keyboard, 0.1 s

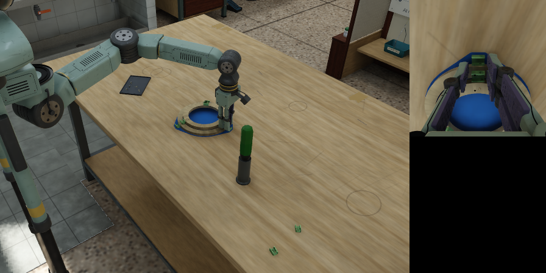R 83 895 1212, 0 100 0, -58 0 -81, 27. Base. Camera 927, 0 62 78, 100 0 0

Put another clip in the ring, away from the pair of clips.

> r3 x1
